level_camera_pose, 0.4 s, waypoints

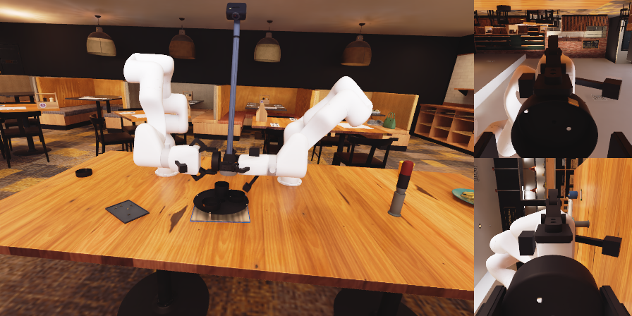R -75 273 810, 100 0 -8, 0 100 0, 72. L -29 274 807, -100 0 9, -9 -1 -100, 87. Camera 488, 1 30 95, 100 -4 0
R481568453600500492500600500072 L493568452400500509491499400087

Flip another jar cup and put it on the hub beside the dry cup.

R481568453600500492500600500063 L488568452400499509491499400047
